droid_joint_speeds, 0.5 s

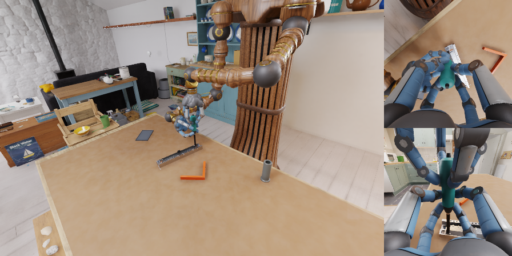R joints 66 1 -48 83 90 -102 39, 539 -104 140, 9 100 1, 71 -6 -71, 33, tips 0 -28 177, 30 0 178, 2 25 177, -23 -2 177. L joints 15 73 -99 104 71 -85 12, 538 -102 208, 0 -2 -100, -19 98 -2, 29, tips 0 22 178, 24 -2 178, -2 -26 178, -24 1 178. Torso joints 453. Base. Camera 1251 656 737, -59 -64 -49, -71 70 -7

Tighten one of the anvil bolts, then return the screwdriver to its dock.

[0.00, 0.00, 0.00, 0.00, 0.00, 0.00, 0.00, 0.91, 0.000, 0.000, 0.000, 0.000, 0.000, 0.000, -0.002, 0.000, 0.000, 0.000, 0.002, 0.000, 0.00, 0.00, 0.00, 0.00, 0.00, 0.00, 0.00, 0.93, 0.000, 0.000, 0.000, 0.000, 0.000, 0.000, 0.000, 0.000, 0.000, 0.000, 0.000, 0.000, 0.000, 0.000, 0.000, 0.000]
